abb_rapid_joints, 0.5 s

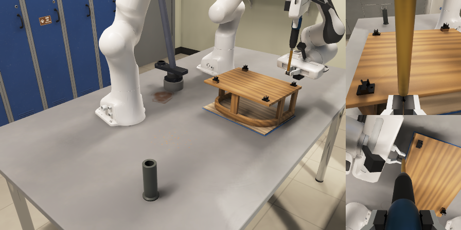R joints 32 22 20 85 -8 74 42, 507 138 365, 1 -1 -100, 18 -98 1, 34. L joints -2 26 5 127 73 84 27, 511 149 163, -26 -95 -19, -97 26 0, 1. Camera 939 -1093 620, -58 67 -47, 76 65 0
T_ROB_R: MoveAbsJ [32.0,21.9,20.0,85.4,-8.2,74.0,42.4], vmax, fine, tool0;
T_ROB_R: g_MoveTo 34.3;
T_ROB_L: MoveAbsJ [-2.0,25.9,4.7,126.8,72.5,84.3,27.4], vmax, fine, tool0;
T_ROB_L: g_MoveTo 1.5;

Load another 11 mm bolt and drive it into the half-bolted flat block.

T_ROB_R: MoveAbsJ [31.7,21.4,20.0,85.8,-7.9,73.8,42.2], vmax, fine, tool0;
T_ROB_R: g_MoveTo 0.3;
T_ROB_L: MoveAbsJ [-2.1,25.8,4.7,126.8,72.6,84.6,27.5], vmax, fine, tool0;
T_ROB_L: g_MoveTo 0.0;
